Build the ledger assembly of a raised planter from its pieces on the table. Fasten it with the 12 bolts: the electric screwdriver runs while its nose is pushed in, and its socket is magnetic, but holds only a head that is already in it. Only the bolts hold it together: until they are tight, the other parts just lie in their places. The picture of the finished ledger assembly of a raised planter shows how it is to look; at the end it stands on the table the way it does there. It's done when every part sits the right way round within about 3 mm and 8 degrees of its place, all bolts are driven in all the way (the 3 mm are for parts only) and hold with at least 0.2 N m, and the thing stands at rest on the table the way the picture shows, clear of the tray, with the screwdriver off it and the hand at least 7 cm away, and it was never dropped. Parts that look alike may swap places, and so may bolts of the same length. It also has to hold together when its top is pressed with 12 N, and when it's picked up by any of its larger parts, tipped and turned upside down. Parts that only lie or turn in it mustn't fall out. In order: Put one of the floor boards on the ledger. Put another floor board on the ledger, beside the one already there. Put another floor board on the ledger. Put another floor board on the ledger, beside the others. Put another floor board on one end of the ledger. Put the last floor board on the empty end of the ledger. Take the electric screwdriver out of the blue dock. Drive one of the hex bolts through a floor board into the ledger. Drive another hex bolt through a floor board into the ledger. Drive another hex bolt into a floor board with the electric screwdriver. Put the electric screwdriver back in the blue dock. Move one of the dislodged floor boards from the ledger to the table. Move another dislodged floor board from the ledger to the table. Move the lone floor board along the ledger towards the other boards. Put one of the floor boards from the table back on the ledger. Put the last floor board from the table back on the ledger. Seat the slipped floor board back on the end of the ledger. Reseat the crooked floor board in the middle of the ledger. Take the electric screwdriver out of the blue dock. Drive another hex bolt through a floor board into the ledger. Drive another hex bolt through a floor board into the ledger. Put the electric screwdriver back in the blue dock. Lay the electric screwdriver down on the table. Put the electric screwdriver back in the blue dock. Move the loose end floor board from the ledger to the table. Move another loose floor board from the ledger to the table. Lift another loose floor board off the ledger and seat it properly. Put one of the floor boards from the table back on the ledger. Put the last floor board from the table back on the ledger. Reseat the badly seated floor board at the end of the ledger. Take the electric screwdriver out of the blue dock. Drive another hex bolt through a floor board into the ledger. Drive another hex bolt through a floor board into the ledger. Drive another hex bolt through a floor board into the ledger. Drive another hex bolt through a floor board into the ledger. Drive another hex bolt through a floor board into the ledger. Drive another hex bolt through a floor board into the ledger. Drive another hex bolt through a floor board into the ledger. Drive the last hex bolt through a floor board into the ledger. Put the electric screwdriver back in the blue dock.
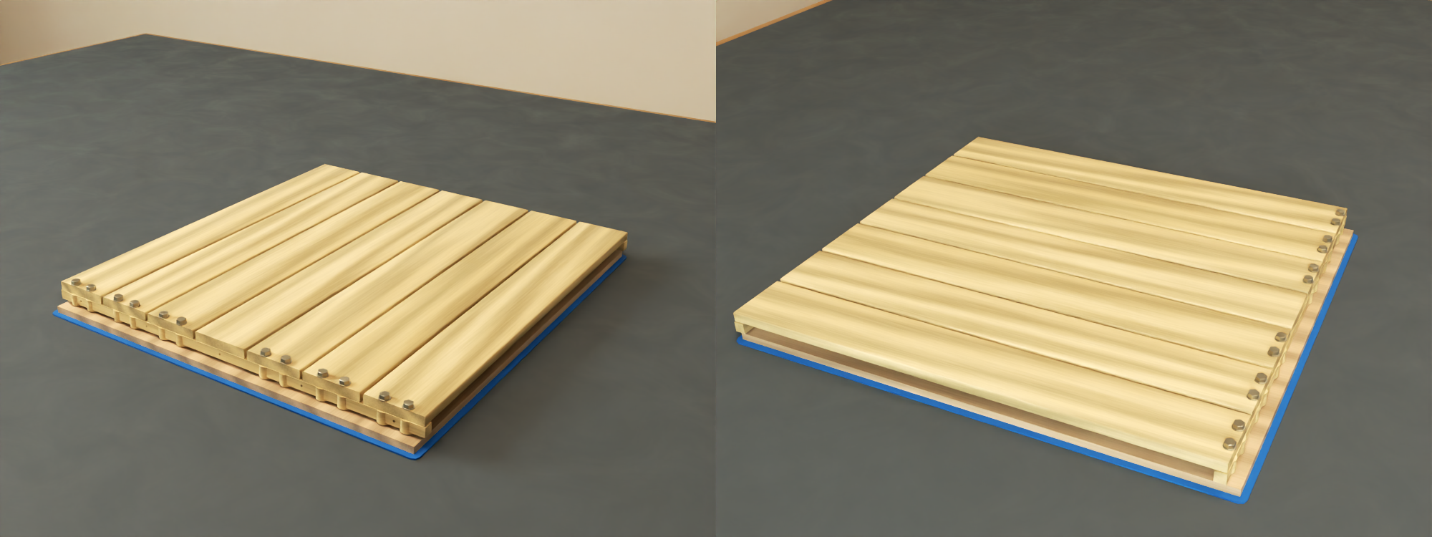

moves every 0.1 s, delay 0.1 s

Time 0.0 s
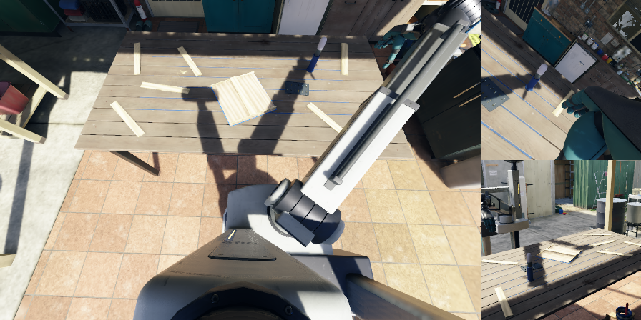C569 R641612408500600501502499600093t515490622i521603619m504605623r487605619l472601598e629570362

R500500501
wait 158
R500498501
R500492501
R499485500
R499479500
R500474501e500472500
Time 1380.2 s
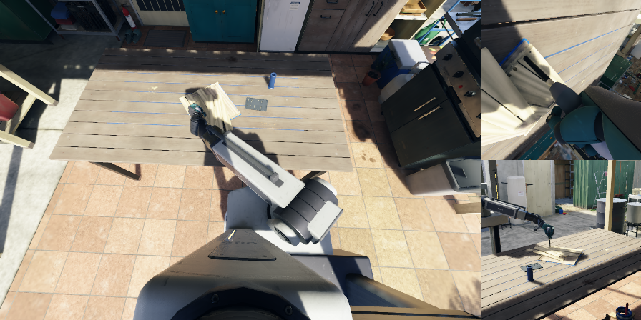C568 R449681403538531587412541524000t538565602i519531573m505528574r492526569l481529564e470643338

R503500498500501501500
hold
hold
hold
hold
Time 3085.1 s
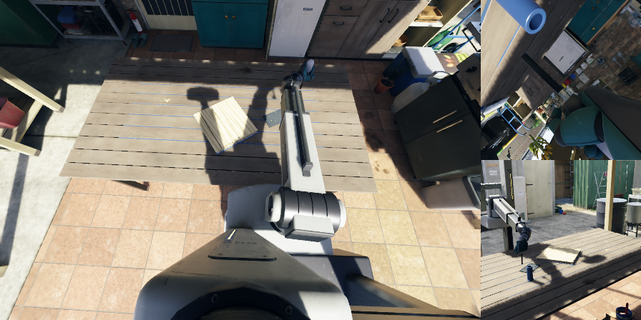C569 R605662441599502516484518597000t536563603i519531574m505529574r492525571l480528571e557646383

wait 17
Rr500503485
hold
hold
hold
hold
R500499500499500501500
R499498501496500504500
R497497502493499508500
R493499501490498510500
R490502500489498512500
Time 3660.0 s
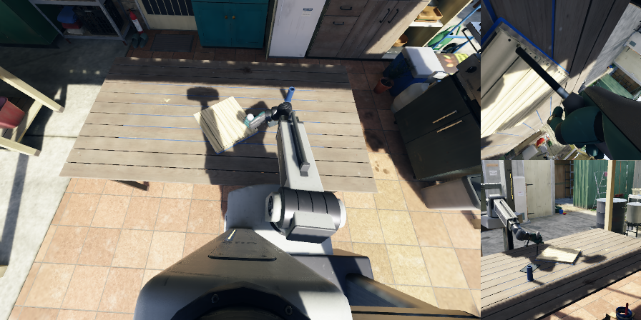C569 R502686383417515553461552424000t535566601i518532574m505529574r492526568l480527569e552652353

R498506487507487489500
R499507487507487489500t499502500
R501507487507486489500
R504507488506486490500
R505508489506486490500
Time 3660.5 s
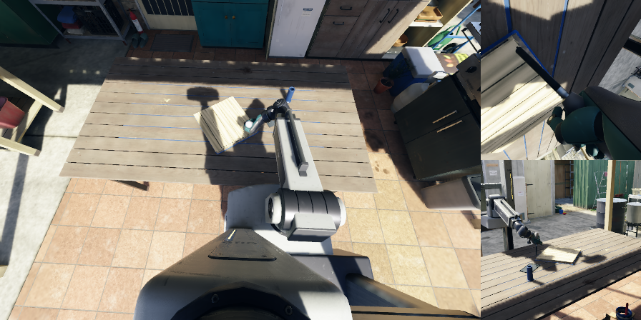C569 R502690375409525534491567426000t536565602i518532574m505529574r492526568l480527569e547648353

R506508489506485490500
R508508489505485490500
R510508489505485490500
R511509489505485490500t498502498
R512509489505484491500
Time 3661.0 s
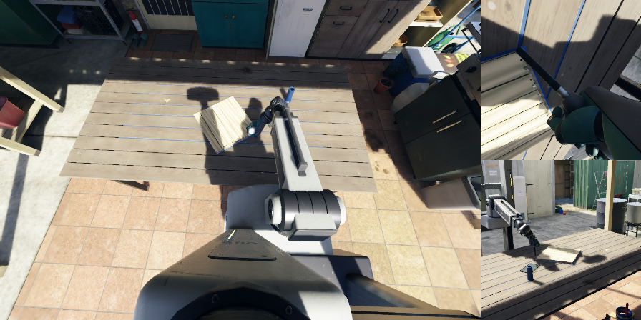C569 R507696367409540509526574438000t535565602i518532574m505529574r492526568l480527569e544646353

R514508489504484491500
R516508489503484491500
R517507491503484491500r500501486l502501478
R518507493503484491500
R519506494503483491500
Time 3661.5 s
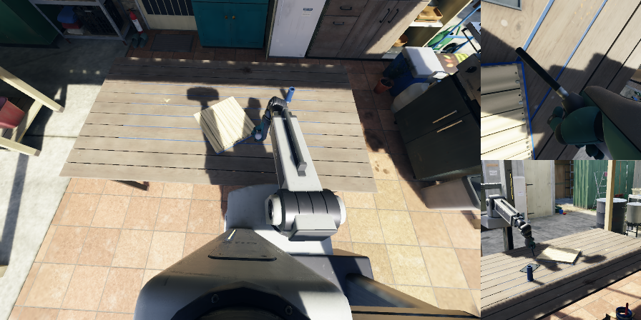C569 R516701361417554486554572456000t535565601i518532574m505529574r492526568l481527569e543645353

R521506494502483491500t499502500
R521506495502484492500
R521506497501483492500
R522504499501483491500t499502499
R523502500501483491500
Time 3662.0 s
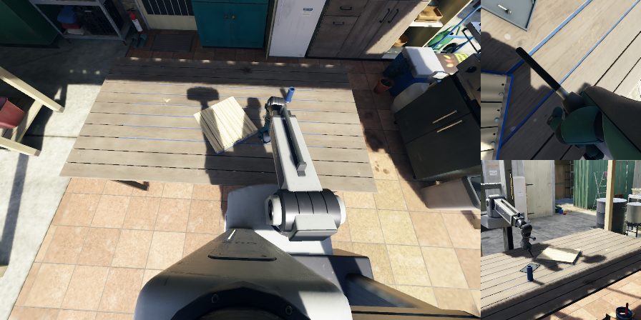C569 R527704358432564465573564476000t535565602i518532574m505529574r492526568l481527569e542645355

R523501500500483492500
R523501501499483492500
R524501502499483491500
R525500502499483491500
R525499503499483492500
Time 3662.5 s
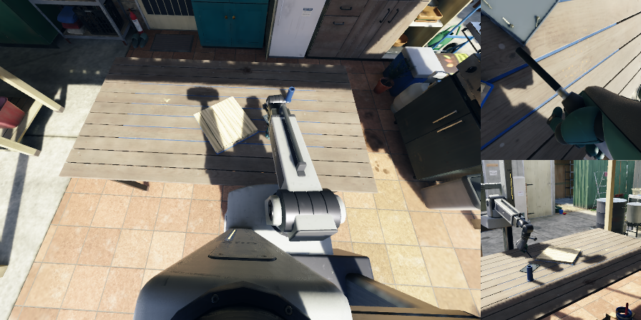C569 R541705357456572446585553501000t535565602i518532574m505529574r492526568l481527569e541645357

R524497504498483492500
R522496506497483491500t499502498r500501487
R521496508497484491500
R521495510497484491500
R520494510496484491500
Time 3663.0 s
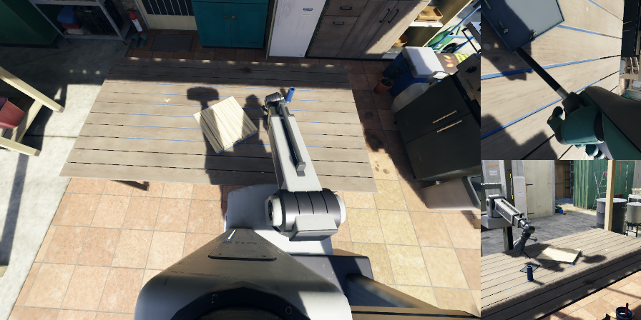C569 R554703360486573433588541525000t535566601i518532574m505529574r492526568l481527569e540646360

R520494511496484491500
R519494512495484491500l501500479
R518493513495484491500
R515493514495485491500
R514492514494485490500t499502500
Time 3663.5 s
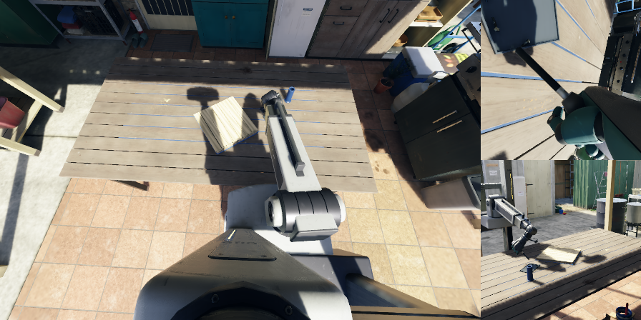C569 R565699366518565427583530547000t535566601i518532574m505529574r492526568l480527569e536648364

R514491514494485490500r499501487
R513491515494485490500l502501478
R512492516493486490500
R510492516493487489500
R508492516493487489500
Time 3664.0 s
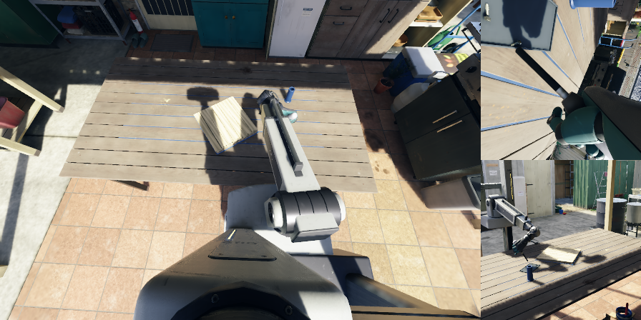C569 R572694374548549428573523564000t536565602i518532574m505529574r491526568l481527569e532652368

R506493515492487489500
R505494515492487489500t498502498
R502495515492488488500
R500495514492489488500r500502487
R498496515492489488500
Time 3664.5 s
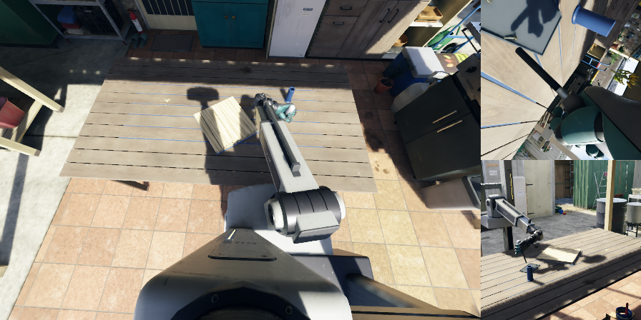C569 R575690382572525435562519576000t535565601i518532574m505529574r491526568l481527569e526659371

R496498514492490488500
R495501512493492489500
R496502509495494492500
hold
Rt499502500
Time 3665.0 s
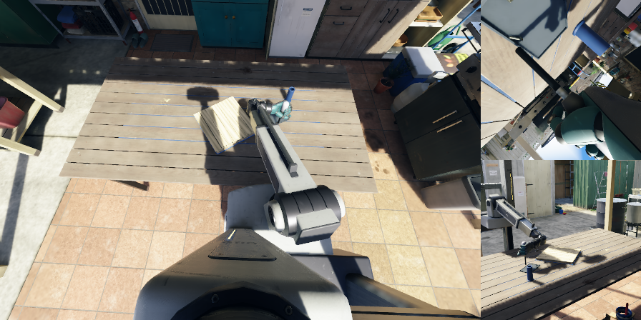C569 R573689388583505444555518582000t535565601i518532574m505529574r492526568l481527569e521668372

R501500501500500501500
hold
Rt499502499
hold
hold
hold
hold
Rt499502498
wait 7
Rt499502500l501500479
hold
hold
hold
hold
Rl502501478
R502501501
R504503502
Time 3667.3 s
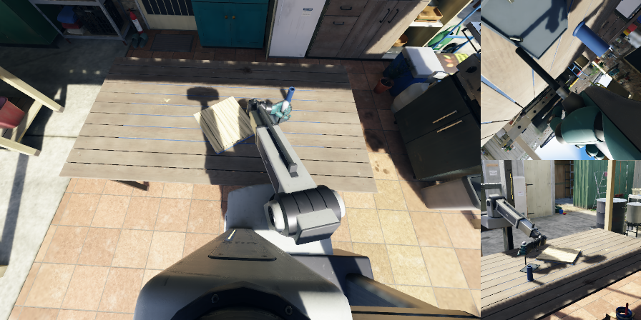C569 R573689388583505444555518582000t536565602i518532574m505529574r492526568l481527569e522668372

R503503502t498502498
R502502501
hold
hold
R500501500t499502499
hold
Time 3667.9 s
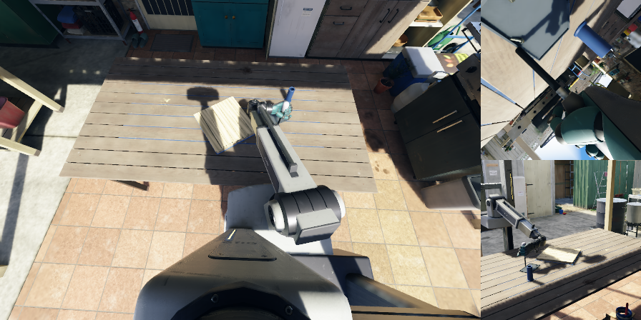C569 R574690389583505444555518582000t535565601i518532574m505529574r492526568l481527569e522669372

R501501500
R502502500
R501500501500500500500
hold
hold
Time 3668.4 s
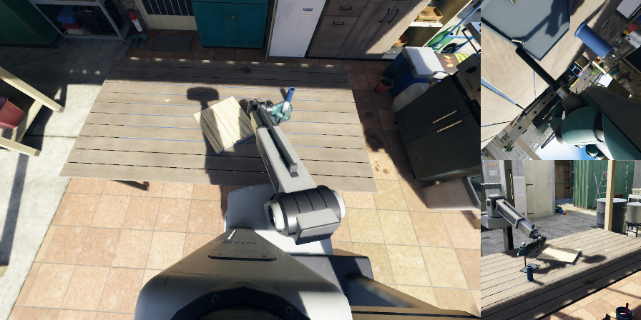C569 R574691389583505444555518582000t535565601i518532574m505529574r492526568l481527569e522669372

R501500500
Rt499502500
hold
hold
hold
hold
Rt499502498
hold
hold
hold
hold
hold
hold
hold
hold
Rr499501487
hold
Rl501500479
hold
hold
hold
Rr500502487
Rl502501478
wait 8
Rl502501478
hold
hold
R501498501t498502499
hold
R499499502
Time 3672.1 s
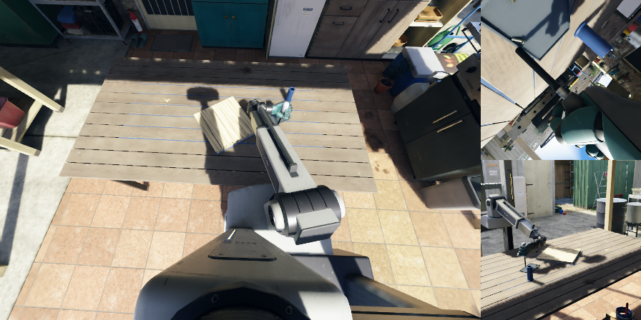C569 R574690389583505444555518582000t535565601i518532574m505529574r492526568l481527569e522668372

R498499503
R498500503
R498500503
R498499503
R499499502t499502499l502500478
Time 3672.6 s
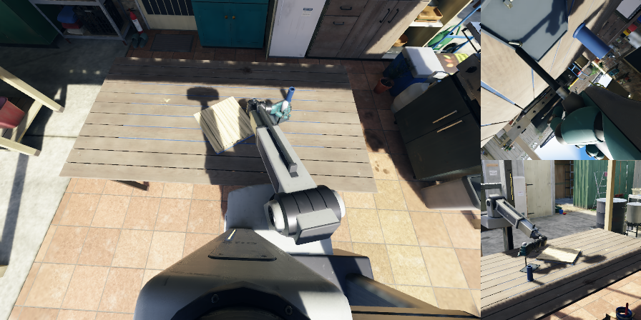C569 R573690390583504444555518582000t535565601i518532574m505529574r492526568l481527569e521669374

R499500501
R499500502r500502487
hold
R500499502
hold
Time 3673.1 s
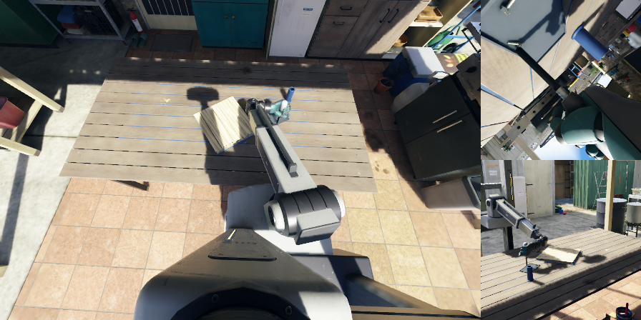C569 R572690390583504444555518582000t535565601i518532574m505529574r492526568l481527569e520669374

R499499501t499503499
R499500501
R499500502l501500479
R499500502
R498499502
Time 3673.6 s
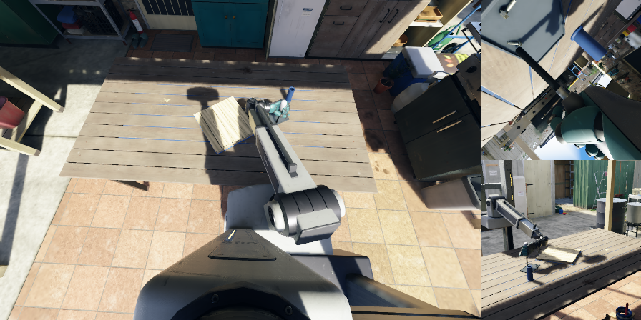C569 R571690391583504444555518582000t535566602i518532574m505529574r492526568l480527569e520669375

hold
R500500502l502501479
R499500502t499502499
hold
R499500501r500501488
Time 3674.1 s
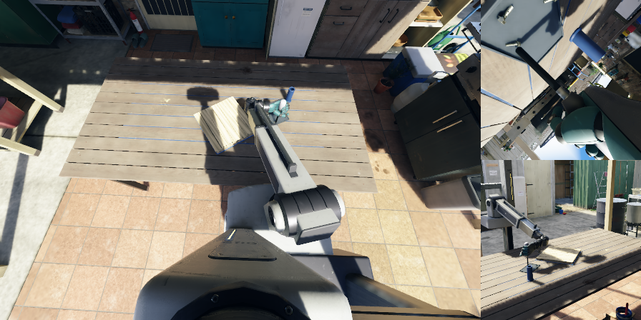C569 R570690392583504444555518582000t535565602i518532574m505529574r492526568l481527569e519669376

R499500501
R499500501
R499500501
R499500501r499501488
hold
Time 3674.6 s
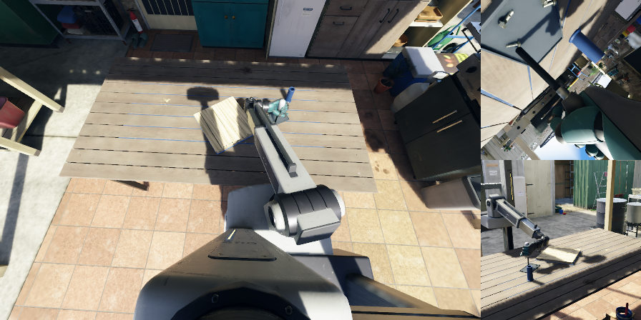C569 R569690392583504444555518582000t535565602i518532574m505529574r492526568l481527569e518669376

Rt499502498
hold
hold
hold
hold
hold
hold
Rt499502500
hold
hold
Rt498502499
hold
Rr500502488
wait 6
Rt499502498
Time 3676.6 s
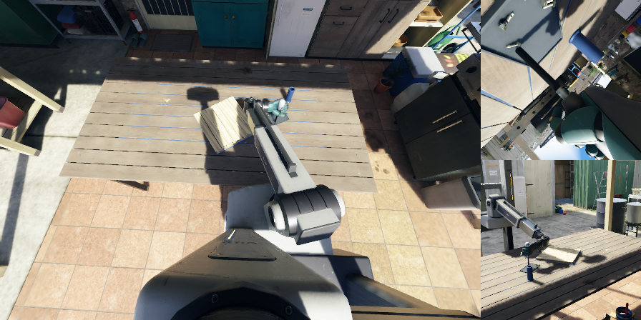C569 R569690392583504444555518582000t535566601i518532574m505529574r492526568l481527569e518669376

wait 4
Rr500501487
R501500500
R501501500t499501500
R501502500l501500479
R501502500
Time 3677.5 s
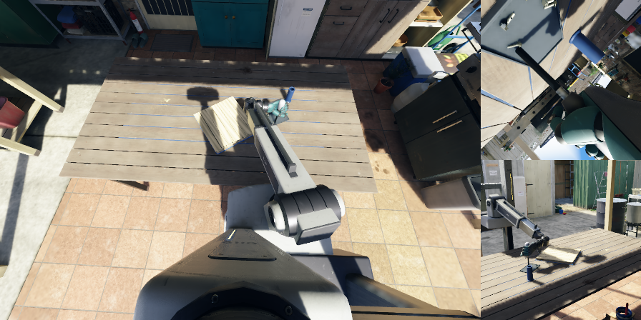C569 R569691392583504444555518582000t535565602i518532574m505529574r492526568l481527569e518669376

R500501501
R500500503
hold
R501500502t499502499l502501479
R500499502
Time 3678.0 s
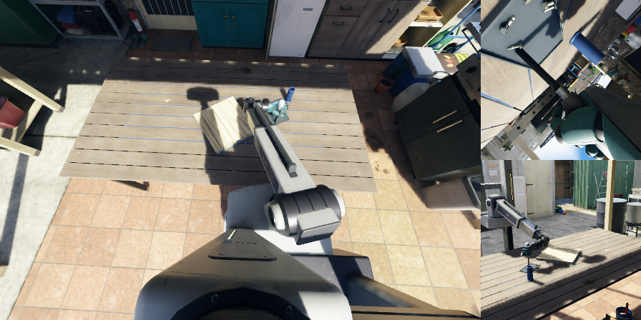C569 R569691393583504444555518582000t535565602i518532574m505529574r492526568l480527569e518670376

R499499502r499501487
R499499502
R499500502
R498500501
hold
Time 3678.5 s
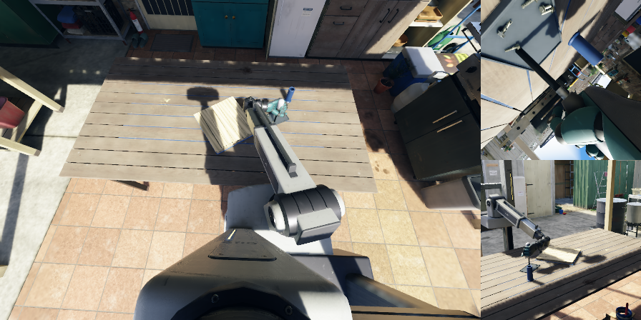C569 R568691393583504444555518582000t535565602i518532574m505529574r491526568l481527569e517670377

R499499501
R498499502
hold
R499499501
R499500500
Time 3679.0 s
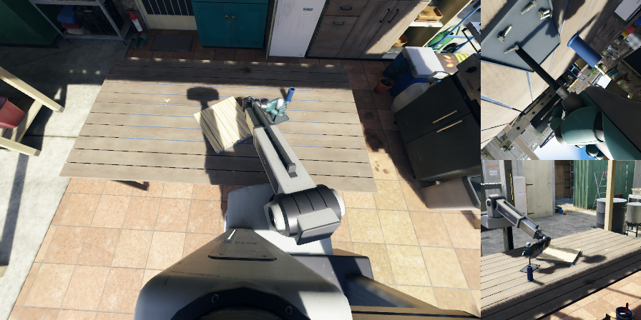C569 R567691394583504444555518582000t535565602i518532574m505529574r491526568l481527569e516669378

R499500500
R499500500
R499500500r500502487
R499500500
hold
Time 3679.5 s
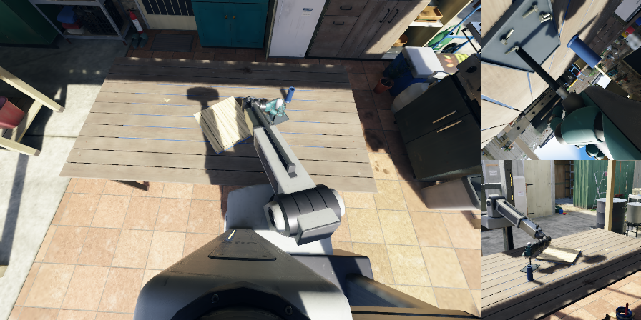C569 R566691394583504444555518582000t535565602i518532574m505529574r492526568l481527569e515670377

R499500500
R499500501
R499500501
hold
hold
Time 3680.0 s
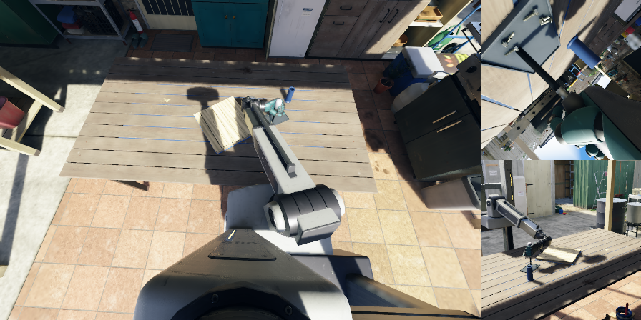C569 R565691394583504444555518582000t535565602i518532574m505529574r492526568l481527569e514670378

hold
hold
Rt499503499
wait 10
Rt498502498
hold
hold
Rl501500480
hold
Rr500501488
hold
Rt499502500
hold
Rl502501479
Rt499502499
hold
hold
hold
Rr499501487
hold
Rt499502498
hold
hold
hold
hold
hold
hold
hold
Rt499502500
hold
R500500501r500502488
R499499500
R498499499
hold
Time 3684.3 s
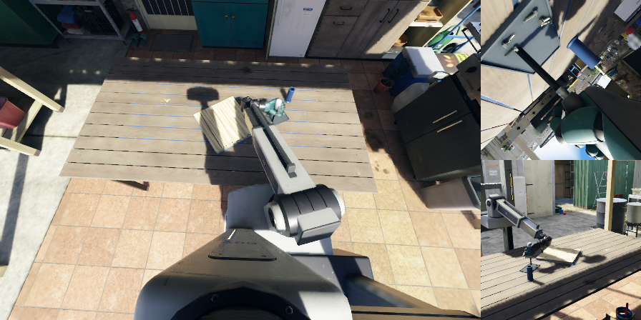C569 R565691394583504444555518582000t536565602i518532574m505529574r492526568l481527569e514670377

R499500499
R498500499
R498500499t498502498
hold
R499499500
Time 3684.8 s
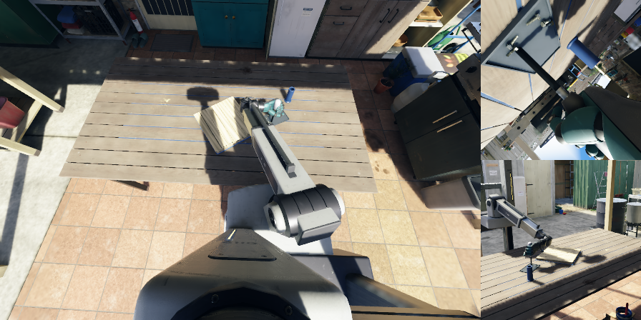C569 R563691393583504444555518582000t535565602i518532574m505529574r492526568l481527569e513670377

R499499500t499502499
hold
R501500500
hold
hold
Rr500501487l501500480
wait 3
